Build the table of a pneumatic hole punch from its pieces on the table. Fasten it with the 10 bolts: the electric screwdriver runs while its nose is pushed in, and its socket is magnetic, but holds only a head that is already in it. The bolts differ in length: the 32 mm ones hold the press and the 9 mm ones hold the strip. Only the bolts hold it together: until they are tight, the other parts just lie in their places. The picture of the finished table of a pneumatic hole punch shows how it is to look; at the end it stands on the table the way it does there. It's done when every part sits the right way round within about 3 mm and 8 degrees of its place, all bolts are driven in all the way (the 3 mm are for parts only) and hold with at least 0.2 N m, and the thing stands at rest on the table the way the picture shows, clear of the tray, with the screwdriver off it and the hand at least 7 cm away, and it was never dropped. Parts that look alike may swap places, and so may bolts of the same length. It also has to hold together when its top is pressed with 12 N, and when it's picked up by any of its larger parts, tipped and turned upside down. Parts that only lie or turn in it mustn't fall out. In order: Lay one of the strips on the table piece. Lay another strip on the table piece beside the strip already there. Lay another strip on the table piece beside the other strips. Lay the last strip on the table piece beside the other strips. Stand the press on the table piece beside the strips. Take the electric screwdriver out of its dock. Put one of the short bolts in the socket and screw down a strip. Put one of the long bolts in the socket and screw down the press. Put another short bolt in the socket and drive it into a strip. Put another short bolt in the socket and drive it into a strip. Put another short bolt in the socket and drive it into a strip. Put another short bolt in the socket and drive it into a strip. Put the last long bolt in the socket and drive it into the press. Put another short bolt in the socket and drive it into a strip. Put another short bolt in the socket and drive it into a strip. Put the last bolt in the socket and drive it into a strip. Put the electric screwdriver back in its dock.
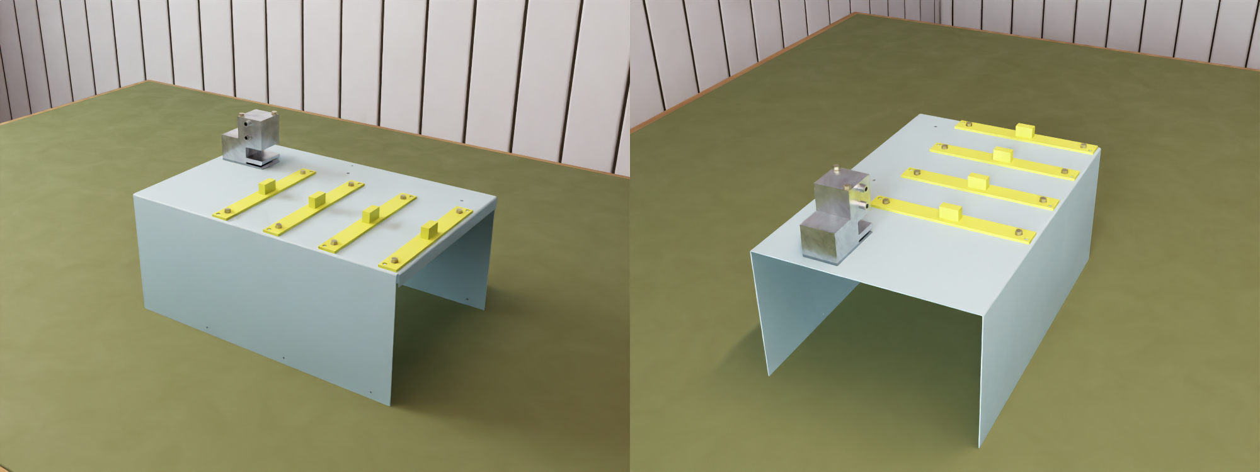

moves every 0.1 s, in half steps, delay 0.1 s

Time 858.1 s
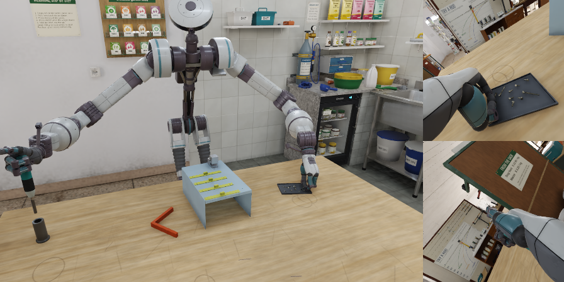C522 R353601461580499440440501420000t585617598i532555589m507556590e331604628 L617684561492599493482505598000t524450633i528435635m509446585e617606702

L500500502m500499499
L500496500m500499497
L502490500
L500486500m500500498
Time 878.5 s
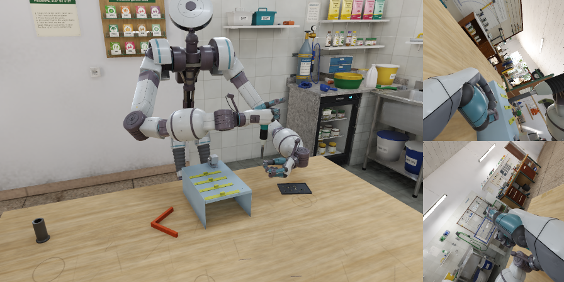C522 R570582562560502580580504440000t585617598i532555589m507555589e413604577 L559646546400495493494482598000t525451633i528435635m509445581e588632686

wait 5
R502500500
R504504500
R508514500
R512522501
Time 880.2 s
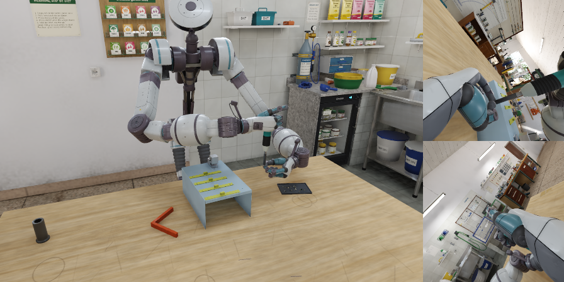C522 R574591562560503580580504440000t585617598i532555589m507555589e417609579 L559646546400495493494482598000t523450633i528435635m509445581e588633686

R506510502
R504510502
hold
hold
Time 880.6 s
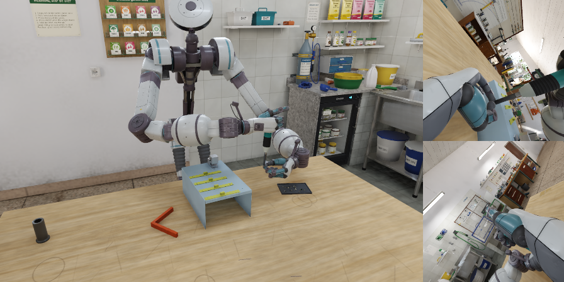C522 R575592563560504580580504440000t586617598i532555589m507555589e418608579 L559646546400495493494482598000t522450633i528434636m509445581e588633686

hold
R498500500
R496496498
R492492498
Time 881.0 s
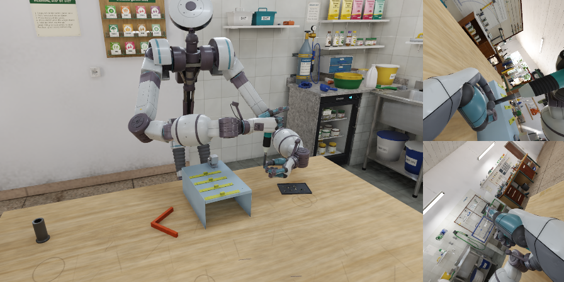C522 R575592562560504580580504440000t586617598i532555589m507555589e417608579 L559646546400494493494482598000t522450632i528435636m509445581e588633685

R492492498
R494492498e494500500
R496494500 Lt502498500
hold
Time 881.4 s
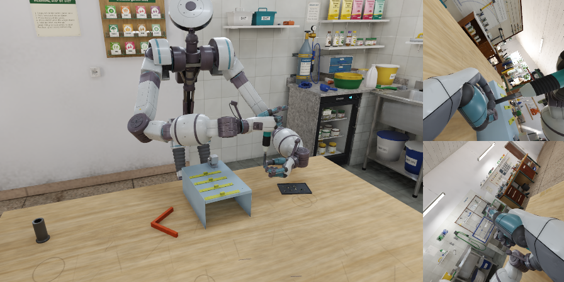C522 R574591562560503580580504440000t586617598i532555588m507555589e417608579 L559646545400495493494482598000t524449632i528435635m509445581e588633685

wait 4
Lt500498499
hold
Li500503499
Li500502499
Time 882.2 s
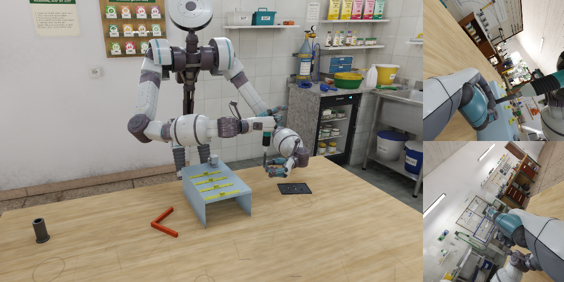C522 R574590562560502580580504440000t586617598i532555588m507555589e416609579 L559646546400495493494482598000t524449633i528436635m509445581e588633686

L498502502t501499499m500500501
L498506500t501499500m500500502
L500512500i500501499m500501503
L500514498t500499500m500501503
L498516500
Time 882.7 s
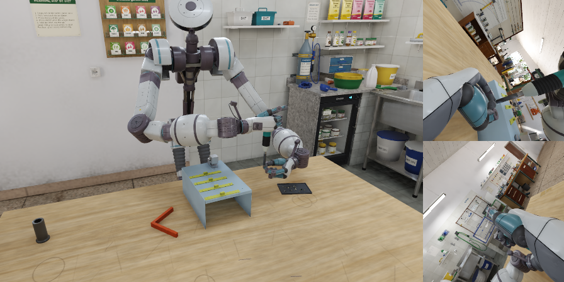C522 R574590562560502580580504440000t586617598i532555588m507555589e417609579 L559647546400495493494482598000t524449633i528435635m509446584e587633685

L498512500m500500502
Lm500500502
L500502500
hold
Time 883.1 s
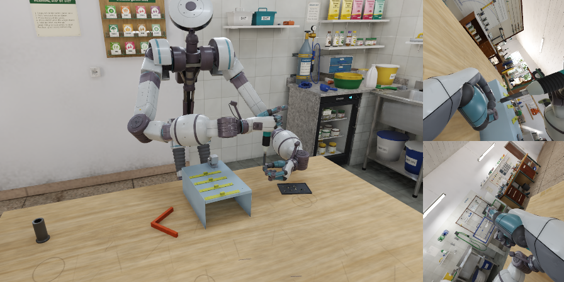C522 R574590562560502580580504440000t586617598i532555588m507555589e416609579 L559650545400495493494482598000t524449633i528435635m509446586e586633685

Lm500500501
hold
hold
hold
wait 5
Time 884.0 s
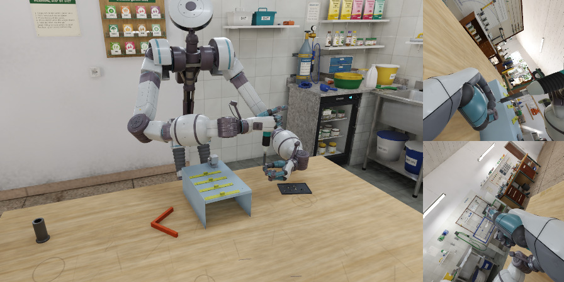C522 R574590562560502580580504440000t586617598i532555588m507555589e416609579 L559650545400495493494482598000t524449633i528435635m509446587e586633685

hold
hold
hold
hold
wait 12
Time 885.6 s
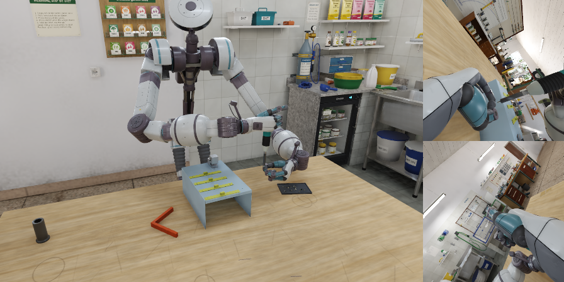C522 R574590562560502580580504440000t586617598i532555588m507555589e416609579 L559650545400495493494482598000t524449633i528435635m509446587e586633685

hold
hold
hold
hold
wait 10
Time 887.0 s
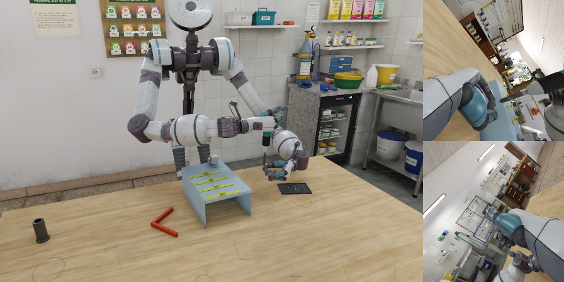C522 R574590562560502580580504440000t586617598i532555588m507555589e416609579 L559650545400495493494482598000t524449633i528435635m509446587e586633685

hold
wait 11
Lt500502500i500499500m500500502
R498496500 Lt500505501i499495500m500500503
Lt500506501i499493500m500501504
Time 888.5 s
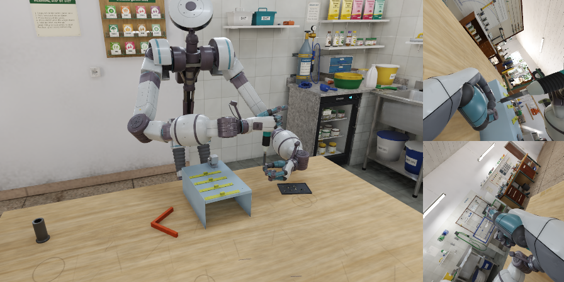C522 R574590562560502580580504440000t586617598i532555588m507555589e416609579 L559650545400495493494482598000t524450633i528435635m509446588e586633685

Lm499500503
Lm499499502
R500498500
R500494500
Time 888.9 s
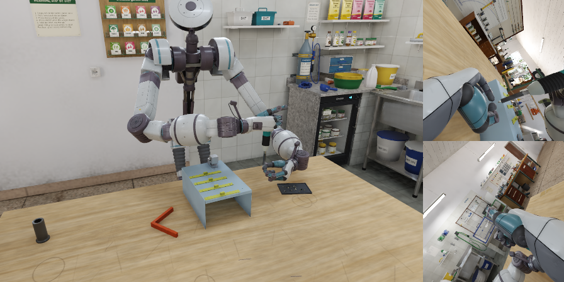C522 R574590562560502580580504440000t586617598i532555588m507555589e416609579 L559650545400495493494482598000t524455633i527428635m508446592e586633685

R498486500 L502500502500500498500m500500501
R494478500 L506502502500500494500
R486474497e485482489 L510502505499502490500t500499500i500501500
R476474493 L518504507495504482500t500499500
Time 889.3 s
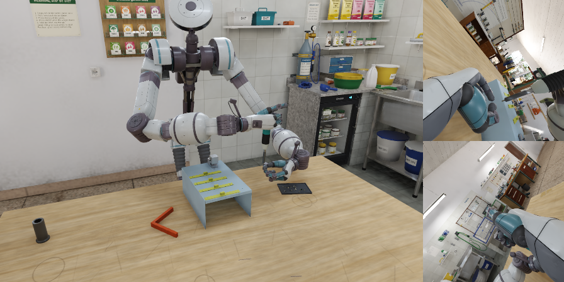C522 R573587562560502580580504440000t586617598i532555588m507555589e416608578 L560650546400497493494482598000t524456634i527428635m508446593e587633685

R465476488e468484492 L527508510494506472500
R453480483498500500500e460488496 L539514512490510461500
R445484481 L543514513489512455500
R441486478 L545518515489512451500
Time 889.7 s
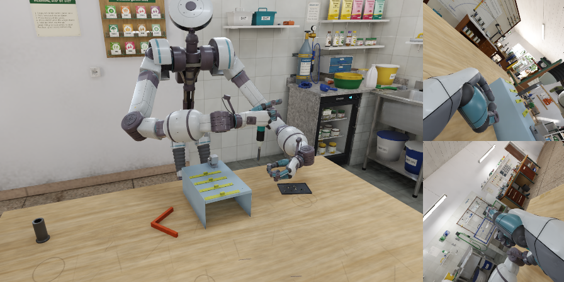C522 R564583559561502579579503439000t586617598i532555588m507555589e408605577 L567654548402522499496490599000t524455633i527429636m508446593e594627684

R437486478e452492501 L545518517489512447500
R437486478e450492501 L545518517487512445500
R437490478498500500500e452494503 L543516517487514447500
R437492478 L541520518489514447500
